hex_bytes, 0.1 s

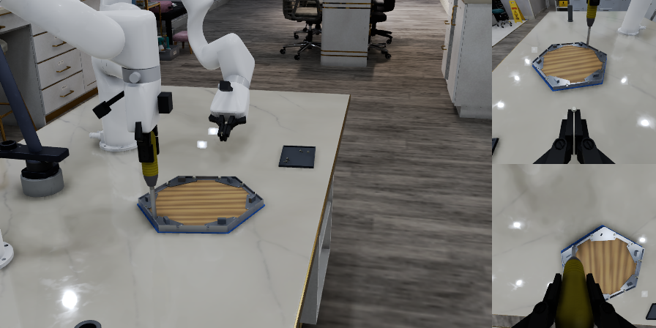R -214 437 1120, 0 100 1, 11 -1 99, 34. L -68 528 1465, -19 52 -83, -97 0 23, 2. Camera 620, -1 39 92, 100 2 0

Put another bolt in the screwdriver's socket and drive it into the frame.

800800800800800800FEF800800800800800800FFF
